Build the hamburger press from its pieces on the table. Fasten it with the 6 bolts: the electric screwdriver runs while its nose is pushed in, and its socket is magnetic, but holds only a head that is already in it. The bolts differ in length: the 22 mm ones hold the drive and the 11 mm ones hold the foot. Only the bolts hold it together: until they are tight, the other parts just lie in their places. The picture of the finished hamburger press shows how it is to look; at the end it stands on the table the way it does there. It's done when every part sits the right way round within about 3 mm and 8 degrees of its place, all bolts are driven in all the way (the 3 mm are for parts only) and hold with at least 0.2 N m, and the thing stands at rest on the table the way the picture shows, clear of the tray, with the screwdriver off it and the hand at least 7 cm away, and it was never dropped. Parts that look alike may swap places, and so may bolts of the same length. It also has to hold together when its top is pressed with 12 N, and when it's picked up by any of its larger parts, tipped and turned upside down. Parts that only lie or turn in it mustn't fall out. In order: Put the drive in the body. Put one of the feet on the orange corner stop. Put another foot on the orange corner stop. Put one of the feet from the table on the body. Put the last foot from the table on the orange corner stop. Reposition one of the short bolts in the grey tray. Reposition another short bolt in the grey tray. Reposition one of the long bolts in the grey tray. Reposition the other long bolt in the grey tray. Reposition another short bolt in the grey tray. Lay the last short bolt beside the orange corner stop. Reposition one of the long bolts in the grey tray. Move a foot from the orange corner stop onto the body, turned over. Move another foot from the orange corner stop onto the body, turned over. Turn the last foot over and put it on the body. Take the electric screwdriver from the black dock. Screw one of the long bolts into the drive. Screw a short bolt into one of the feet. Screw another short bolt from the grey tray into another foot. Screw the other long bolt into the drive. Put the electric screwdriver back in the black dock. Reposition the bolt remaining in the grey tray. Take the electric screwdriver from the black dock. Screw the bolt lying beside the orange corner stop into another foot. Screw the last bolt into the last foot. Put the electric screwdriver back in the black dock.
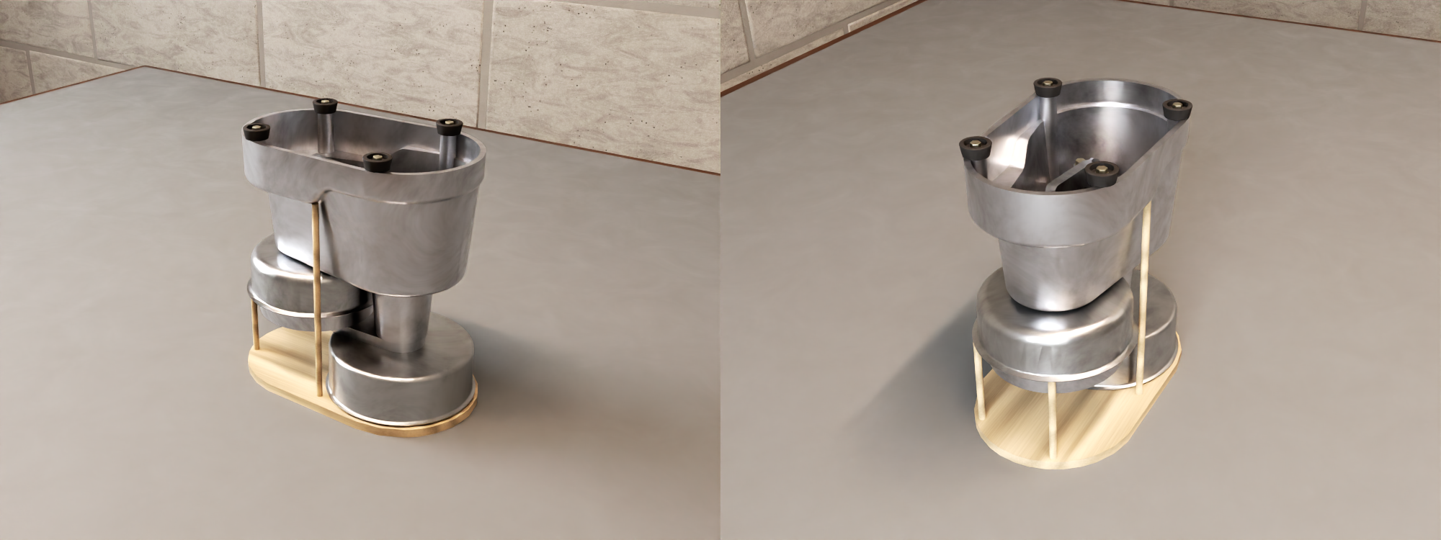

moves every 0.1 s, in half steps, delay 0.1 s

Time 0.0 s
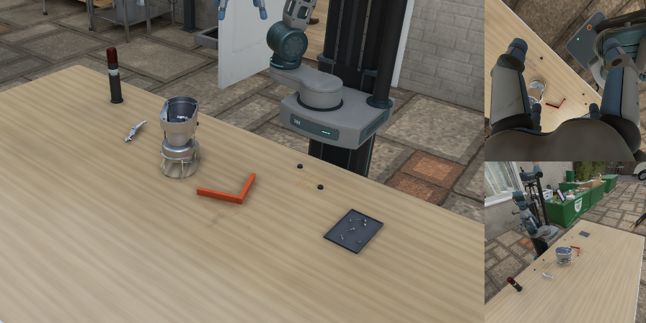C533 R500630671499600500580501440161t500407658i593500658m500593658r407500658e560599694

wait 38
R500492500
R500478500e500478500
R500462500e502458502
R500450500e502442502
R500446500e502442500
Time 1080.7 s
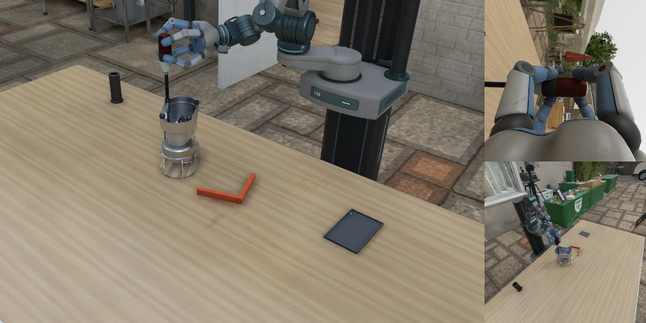C533 R449639603413504451463429559046t500469656i530500656m500534655r467500656e537585665

R500508500t499524489i475488488m488475489r539490477
Rt499524489i475488488m488475489r539490477
Rt499524489i475488488m488475489r539490477
R500508500t499524489i475488488m488475489r539490477
Rt499524489i475488488m488475489r539490477
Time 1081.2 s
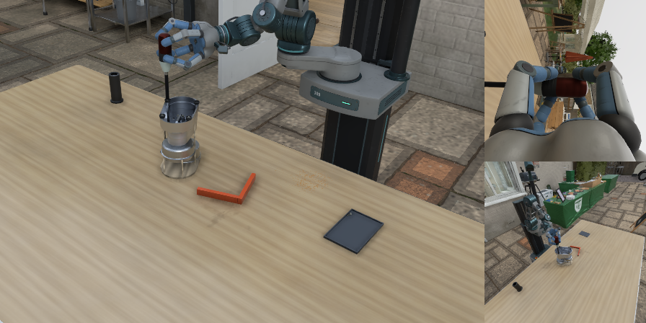C533 R449639603413504451463429559046t500469656i530500656m500534655r467500656e537585665

Rt499524489i475488488m488475489r539490477
Rt499524489i475488488m488475489r539490477
Rt499524489i475488488m488475489r539490477
R500508500t499524489i475488488m488475489r539490477
Rt499524489i475488488m488475489r539490477
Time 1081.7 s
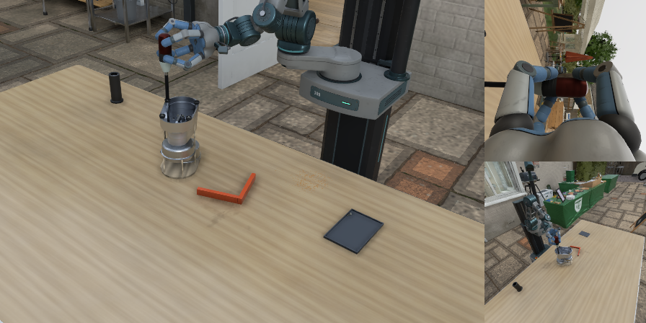C533 R449639603413504451463429559046t500469656i530500656m500534655r467500656e537585665

R500510500t499524489i475488488m488475489r539490477
Rt499524489i475488488m488475489r539490477
Rt499524489i475488488m488475489r539490477
Rt499524489i475488488m488475489r539490477
R498508502t499524489i475488488m488475489r539490477
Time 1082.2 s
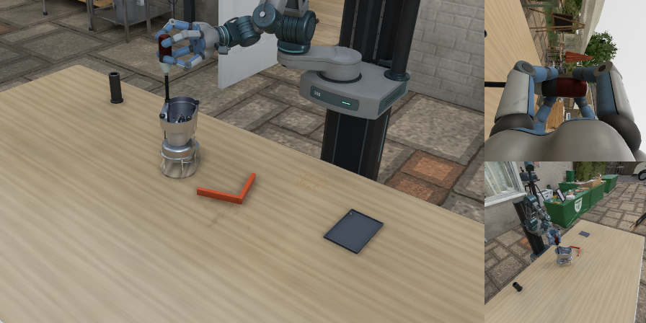C533 R449639603413504451463429559046t500469656i530500656m500534655r467500656e537585664

Rt499524489i475488488m488475489r539490477
Rt499524489i475488488m488475489r539490477
R500508500t499524489i475488488m488475489r539490477
Rt499524489i475488488m488475489r539490477
R500510500t499524489i475488488m488475489r539490477
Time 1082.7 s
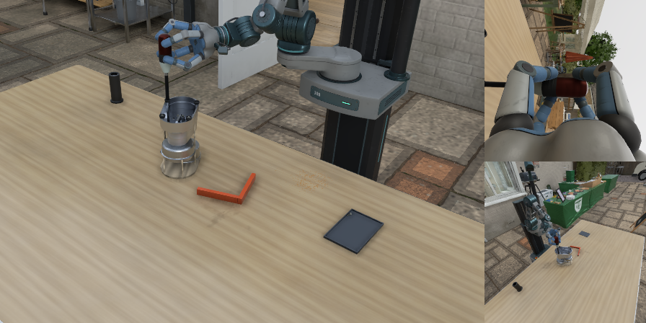C533 R449640603413504451463429559046t500469656i530500656m500534655r467500656e537585664

Rt499524489i475488488m488475489r539490477
Rt499524489i475488488m488475489r539490477
Rt499524489i475488488m488475489r539490477
Rt499524489i475488488m488475489r539490477
Rt499524489i475488488m488475489r539490477
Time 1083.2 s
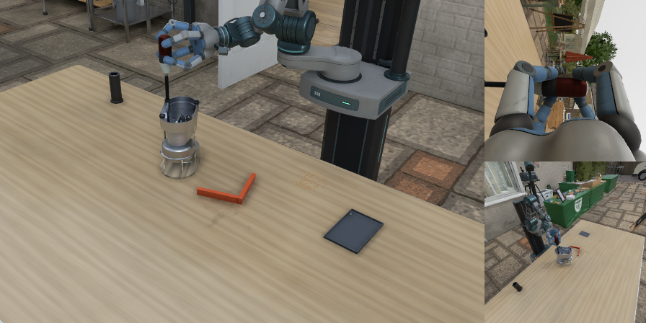C533 R449640603413504451463429559046t500469656i530500656m500534655r467500656e537586664

R500510500t499524489i475488488m488475489r539490477
Rt499524489i475488488m488475489r539490477
Rt499524489i475488488m488475489r539490477
Rt499524489i475488488m488475489r539490477
R500510502t499523489i475488488m488474488r539490476
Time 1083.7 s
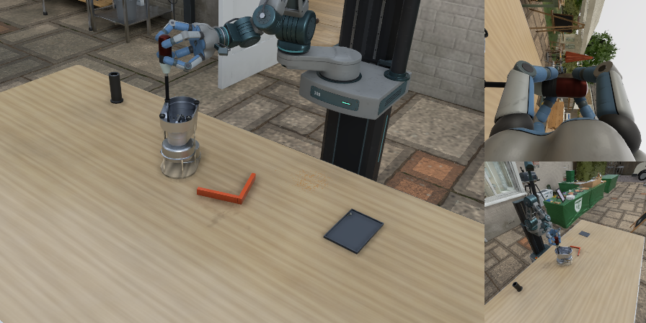C533 R449640603413504451463429559046t500469655i530500656m500534655r467500656e537586664

R500510502t499524489i475488488m488474488r539490477
Rt499524489i475488488m488474488r539490477
R498510500t499524489i475488488m488474488r539490477
R498512500t499524489i475488488m488474488r539490477
Rt499524489i475488488m488474488r539490477
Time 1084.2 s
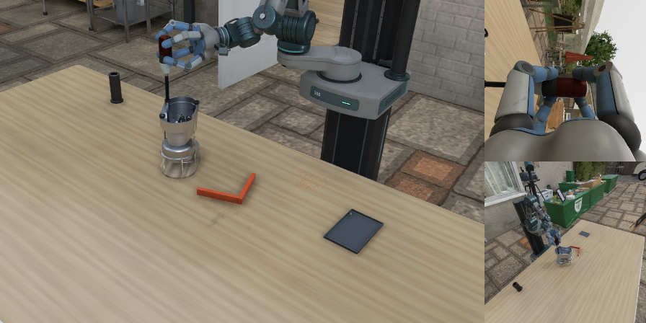C533 R449640603413504451463429560046t500469656i530500656m500534655r467500656e536586664

R500500500500500500500t499524489i475488488m488474488r539490477
Rt499524489i475488488m488474488r539490477
R500502500502500498500t499524489i475488488m488474488r539490477
Rt499524489i475488488m488474488r539490477
Rt499524489i475488488m488474488r539490476
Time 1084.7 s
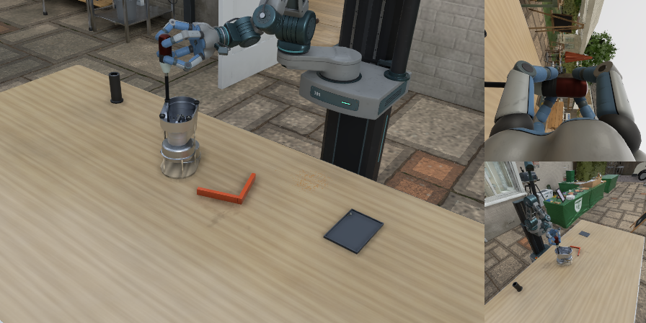C533 R449640603413504451463429559046t500469656i530500656m500534655r467500656e537585664

Rt499524489i475488488m488474488r539490477
Rt499524489i475488488m488474488r539490477
Rt499524489i475488488m488474488r539490477
Rt499524489i475488488m488474488r539490477
Rt499524489i475488488m488474488r539490477
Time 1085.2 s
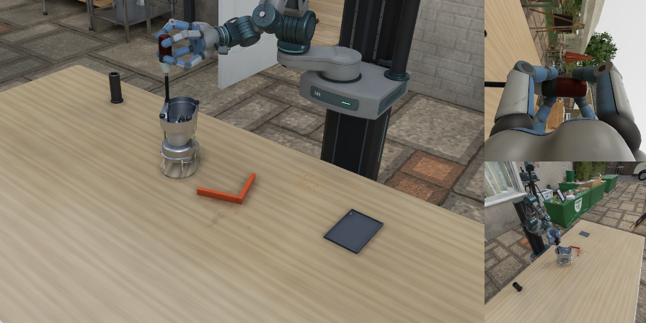C533 R449639603413504451463429559046t500469656i530500656m500534655r467500656e537585665

Rt499524489i475488488m488474488r539490477
R498500502t499524489i475488488m488474488r539490477
R498496502t499524489i475488488m488474488r539490477
R500490502t499524489i475488488m488474488r539490477
R502484500t499524489i475488488m488474488r539490477
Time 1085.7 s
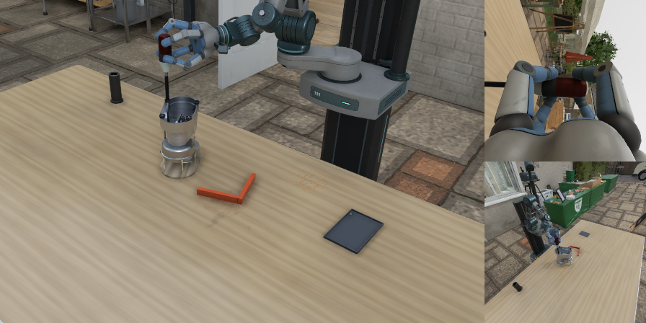C533 R449639603413505451462429559046t500469656i530500656m500534655r467500656e537585666

R502474502t499524489i475488488m488475488r539490477
R502474502t499524489i475488488m488475488r539490477
R500480502t499524489i475488488m488475488r539490477
R500484500t499524489i475488488m488475488r539490476
Rt499524489i475488488m488475488r539490476
